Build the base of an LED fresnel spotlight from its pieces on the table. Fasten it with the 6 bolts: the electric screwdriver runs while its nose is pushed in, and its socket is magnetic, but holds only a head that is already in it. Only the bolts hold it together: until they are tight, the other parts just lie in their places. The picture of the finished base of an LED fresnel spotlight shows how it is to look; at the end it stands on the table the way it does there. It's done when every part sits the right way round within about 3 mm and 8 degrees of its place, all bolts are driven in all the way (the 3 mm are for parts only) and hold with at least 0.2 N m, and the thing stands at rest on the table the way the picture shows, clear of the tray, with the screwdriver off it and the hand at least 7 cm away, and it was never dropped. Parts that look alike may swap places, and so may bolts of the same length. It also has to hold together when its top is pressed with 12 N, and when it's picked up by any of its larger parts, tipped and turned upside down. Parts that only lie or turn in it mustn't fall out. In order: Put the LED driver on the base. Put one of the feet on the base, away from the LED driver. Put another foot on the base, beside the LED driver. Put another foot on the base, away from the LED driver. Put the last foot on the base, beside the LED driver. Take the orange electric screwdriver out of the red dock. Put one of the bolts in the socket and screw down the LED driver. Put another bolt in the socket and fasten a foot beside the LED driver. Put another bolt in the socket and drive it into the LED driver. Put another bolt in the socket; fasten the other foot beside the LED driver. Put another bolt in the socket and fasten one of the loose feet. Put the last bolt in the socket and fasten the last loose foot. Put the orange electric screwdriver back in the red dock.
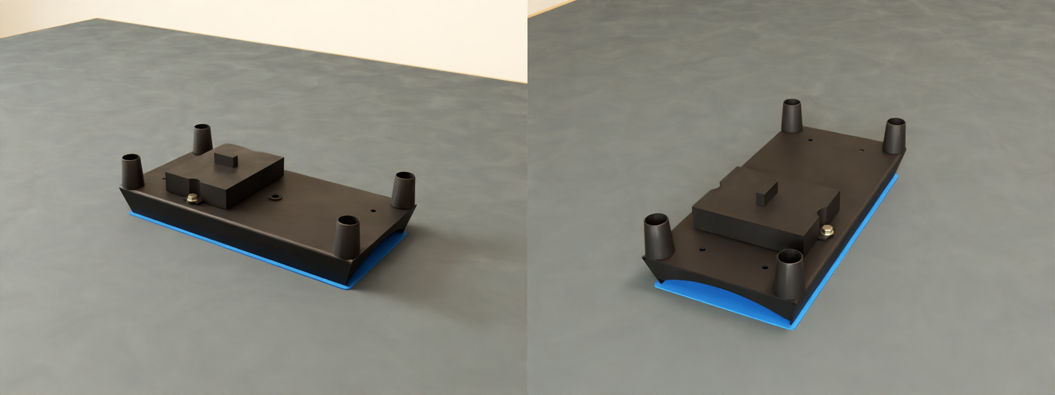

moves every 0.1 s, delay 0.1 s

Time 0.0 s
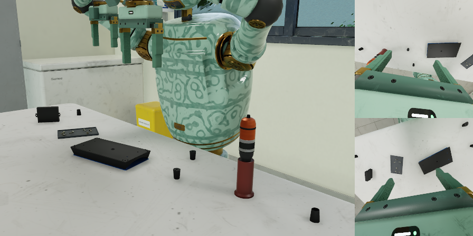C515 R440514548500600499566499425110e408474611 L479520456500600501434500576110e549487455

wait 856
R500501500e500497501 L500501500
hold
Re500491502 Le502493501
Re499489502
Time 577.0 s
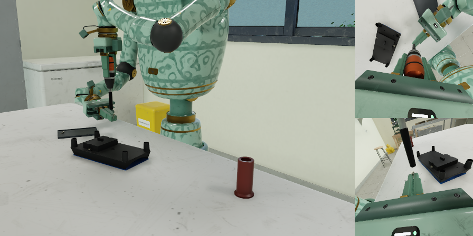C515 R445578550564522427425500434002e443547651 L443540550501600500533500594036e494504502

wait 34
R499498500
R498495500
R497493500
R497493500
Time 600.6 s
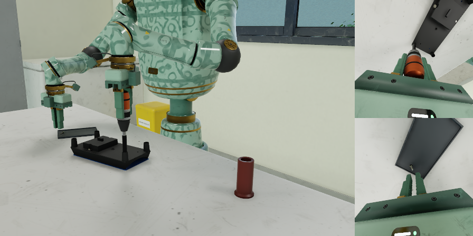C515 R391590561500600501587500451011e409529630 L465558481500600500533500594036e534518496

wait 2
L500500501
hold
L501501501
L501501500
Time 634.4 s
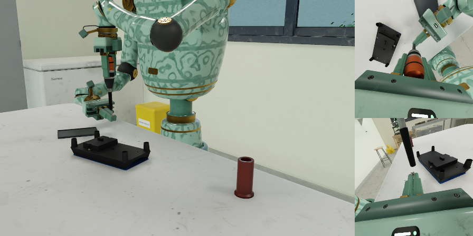C515 R444578550564521426425500434002e444548651 L443540550500600500532500595036e494504502

R497493499
R497493499
R497493500
R498494501e501500500
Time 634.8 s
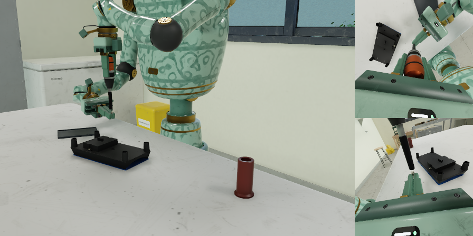C515 R443575549564522426425500434002e443547651 L443540550500600500532500595036e494504502

R499495501
R500496500
R500497500
R500497500
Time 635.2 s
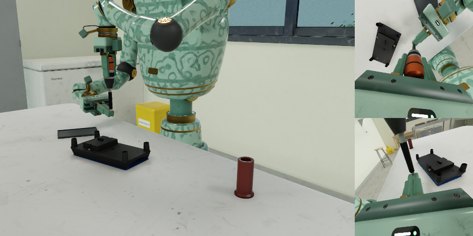C515 R443573549564522426425500434002e443547651 L443540550500600500532500595036e494504502

R501496500
R501495500
R501494501
R500495501
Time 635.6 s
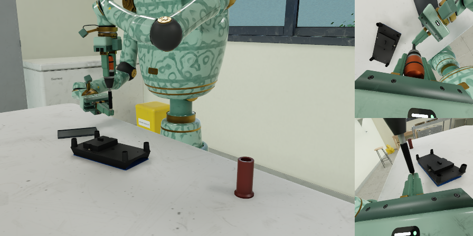C515 R443572549564522427425500434002e443547651 L443539550500600500532500595036e494503502

R500495500
hold
hold
R501497500499500499500
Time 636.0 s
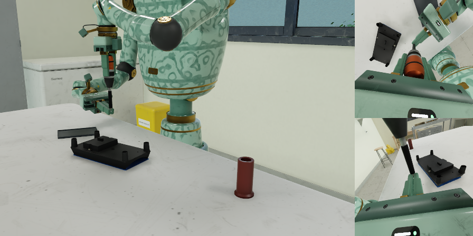C515 R443571550564522427425500434002e443547652 L443539550500600500532500595036e493503502

R501496500498500498500
R500496500497500497500
R500497500495500496500
R501497500494500496500
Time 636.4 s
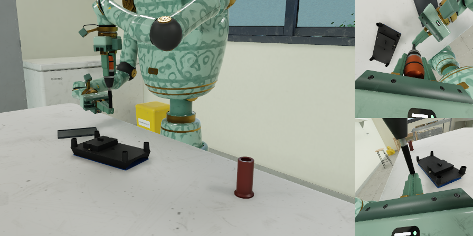C515 R443571549564520426425500434002e443547651 L443539550500600500532500595036e493503502

R501497499494500495500
R501497499495500495500
R501498500496500496500
R501498500497500497500
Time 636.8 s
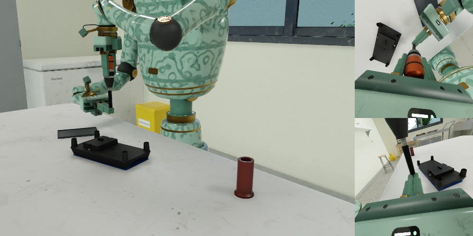C515 R443570549565510425424500435002e444548650 L443539550500600500532500595036e493503501

R501499501
hold
hold
hold
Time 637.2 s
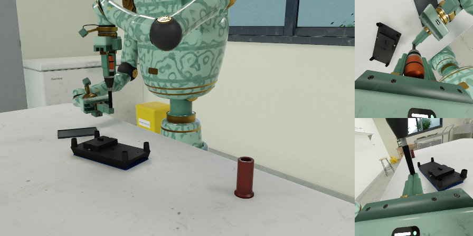C515 R443571549565506425424501435002e444548649 L443539550501600500532500595036e493503502

R501498500
hold
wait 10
R501499500499500500514
R501499500499500500513
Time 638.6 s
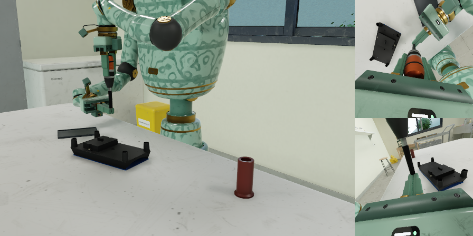C515 R443571549565507425424501435002e444548649 L443539550501600500532500595036e493503502

hold
hold
hold
hold
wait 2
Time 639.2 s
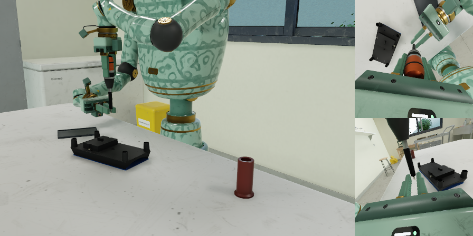C515 R443570549565506425424500435015e445548649 L443540550500600500532500595036e494504502

hold
hold
hold
hold
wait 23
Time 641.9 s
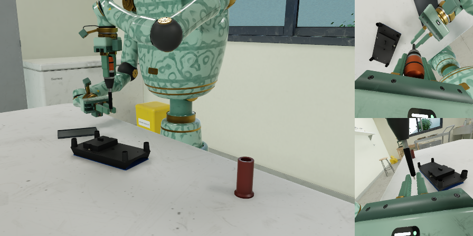C515 R443570549565506425424500435015e445548649 L443540550500600500532500595036e494504502

hold
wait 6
L501498500
R498500502 L502495498
R496501505 L504491495e503496496
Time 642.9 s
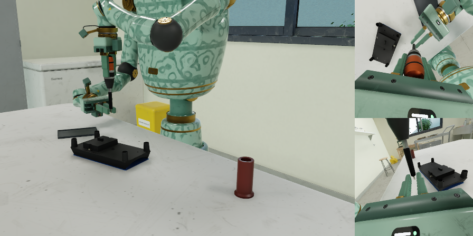C515 R443570549565506425424500435015e445548649 L443540550500600500532500595036e494504502

R492502509 L510486486
R488503514 L517484476
R484501521 L523488467
R479497528 L527493460e540497478
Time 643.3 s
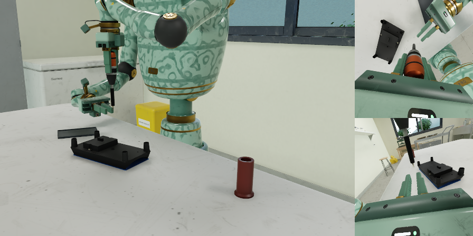C515 R440571553565506425424500435015e443547651 L447535544500600500532500595036e498500497

R476490532e488496523 L531498458
R475484533 L532502459
R476479534 L532506459
R479476533 L530511459e548510496
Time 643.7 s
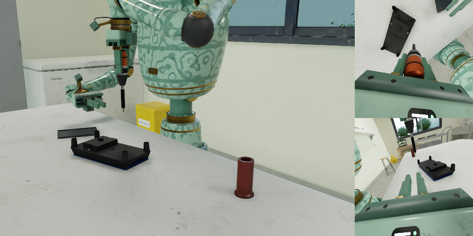C515 R430568566565506424424500435015e438545662 L459534527500600500532500595036e517500488

R481476532 L529515459
R483478529e490490523 L529518461
R487483522 L524522467
R491489515 L519524474
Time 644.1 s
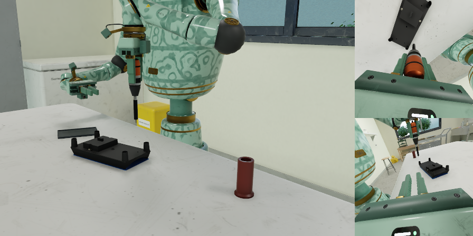C515 R421558579565507424424500435015e433541674 L471540510500600500532500595036e537505488

R496495508 L511519484
L505512492
L502506497e502507505
hold
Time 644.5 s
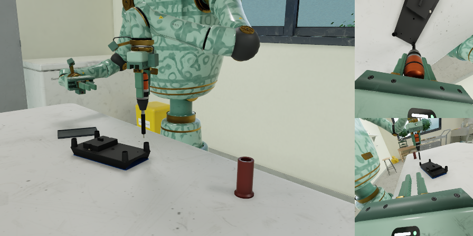C515 R419555583565506424424500435015e431539677 L477549502500600500532500595036e546510491

R500499500
hold
hold
hold
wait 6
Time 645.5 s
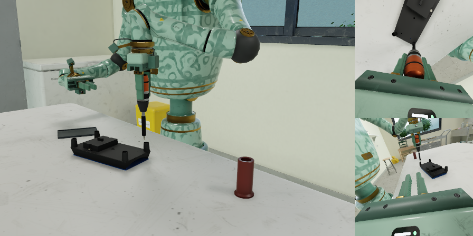C515 R419555583565506424424500435015e431539677 L477549502500600500532500595036e546511492

hold
hold
hold
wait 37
L501500501
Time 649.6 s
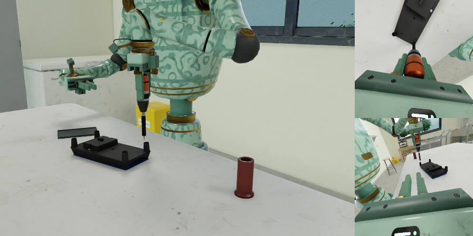C515 R419555583565506424424500435015e431539677 L477549502500600500532500595036e546511492

L502501501
L503502500
L503503499
L503504499
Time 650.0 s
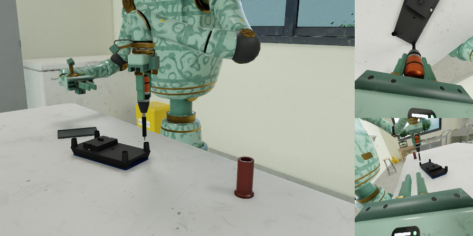C515 R419555583565506424424500435015e431539677 L477550502500600500532500595036e547511492

L502504500
L502504500
L501504500
L500504500
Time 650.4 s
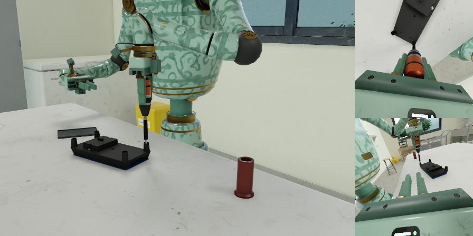C515 R419555583565506424424500435015e431539677 L478552502500600500532500595036e548513493

L500504501
L500504501
L501504500
L501503500
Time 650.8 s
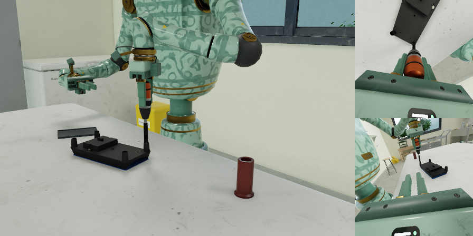C515 R419555583565506424424500435015e431539677 L478555502500600500532500595036e548514494

L500503500
L500502500
L500502500
hold
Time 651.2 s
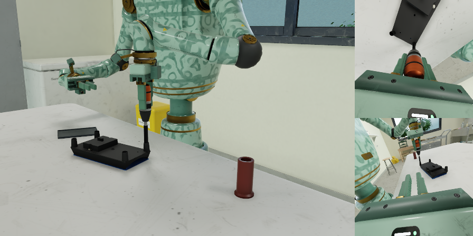C515 R419555583565506424424500435015e431539677 L478557501500600500532500595036e549515495

L501500501
hold
hold
hold
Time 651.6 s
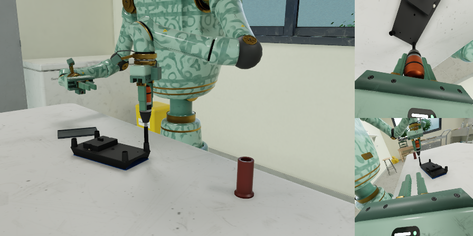C515 R419555583565506424424500435015e431539677 L479557502500600500532500595036e549515496

hold
L500499500
hold
L500500501
hold
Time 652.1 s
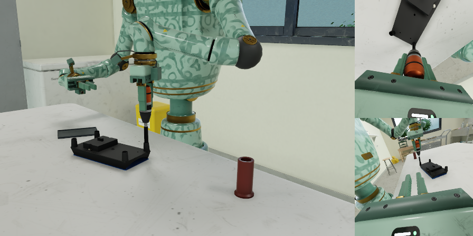C515 R419555583565506424424500435015e431539677 L479557501500600500532500595036e549516496

hold
hold
hold
hold
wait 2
